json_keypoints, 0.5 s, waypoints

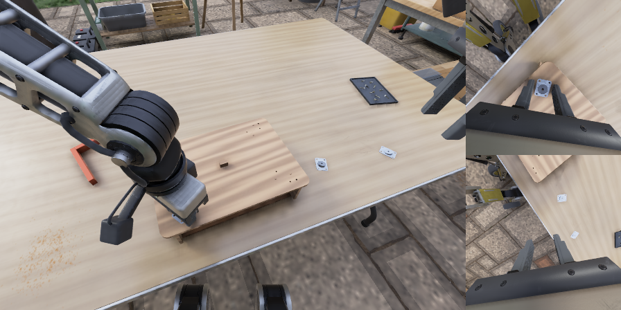R 331 -290 244, 0 1 -100, 100 0 0, 40. L 267 95 77, 0 1 -100, 58 81 0, 36. Base. Head 0 52. Camera 115 0 438, 62 0 -79, 0 -100 0
{"right": {"points": [331.4, -290.6, 364.3, 301.1, -289.8, 244.5, 360.9, -290.0, 244.2]}, "left": {"points": [267.7, 93.9, 196.7, 283.9, 117.6, 76.9, 251.1, 72.0, 76.6]}, "base": [0.0, 0.0, 0.000], "head": [0.000, 0.907]}

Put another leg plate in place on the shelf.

{"right": {"points": [331.1, -291.2, 364.7, 300.8, -290.4, 244.8, 360.6, -290.6, 244.6]}, "left": {"points": [267.5, 94.8, 234.7, 283.8, 117.7, 114.8, 251.2, 71.9, 114.7]}, "base": [0.1, 0.1, 0.000], "head": [-0.002, 0.907]}
